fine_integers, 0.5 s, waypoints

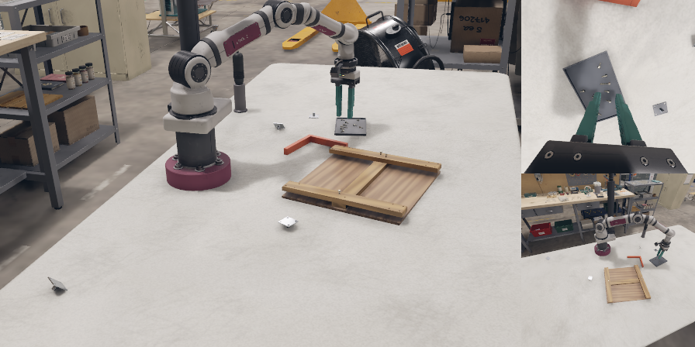R 297 463 804, 0 1 -100, -96 29 0, 27. Camera 624 -1317 1419, -30 86 -41, 95 31 -4
29702,46343,80409,-18686,25216,83,2704

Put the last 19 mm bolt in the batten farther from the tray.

30093,46132,77693,-18592,25285,83,1848
